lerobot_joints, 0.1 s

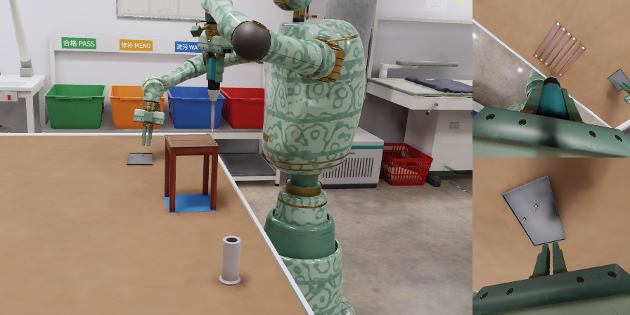R joints 76 51 -91 83 -109 66 110, 539 -278 76, 13 28 -95, -98 15 -9, 7. L joints 109 38 -73 122 -118 133 66, 360 136 385, 0 0 -100, 45 -89 0, 34. Torso joints 331. Base. Camera 620 1620 588, -21 -94 -28, -98 21 5
{"right_j1.pos": 76.4, "right_j2.pos": 50.8, "right_j3.pos": -91.1, "right_j4.pos": 83.1, "right_j5.pos": -108.6, "right_j6.pos": 65.9, "right_j7.pos": 109.6, "right_grip.pos": 7, "left_j1.pos": 108.5, "left_j2.pos": 37.9, "left_j3.pos": -73.3, "left_j4.pos": 121.6, "left_j5.pos": -117.9, "left_j6.pos": 132.6, "left_j7.pos": 66.1, "left_grip.pos": 31, "t1.pos": 330.8, "forward.pos": 0.0, "left.pos": 0.0, "turn_left.pos": 0.0}

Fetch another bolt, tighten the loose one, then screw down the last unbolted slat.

{"right_j1.pos": 75.3, "right_j2.pos": 49.8, "right_j3.pos": -90.9, "right_j4.pos": 78.4, "right_j5.pos": -113.9, "right_j6.pos": 68.0, "right_j7.pos": 131.5, "right_grip.pos": 8, "left_j1.pos": 108.7, "left_j2.pos": 37.8, "left_j3.pos": -73.3, "left_j4.pos": 121.5, "left_j5.pos": -117.8, "left_j6.pos": 132.7, "left_j7.pos": 66.0, "left_grip.pos": 0, "t1.pos": 330.9, "forward.pos": 0.0, "left.pos": -0.1, "turn_left.pos": 0.0}
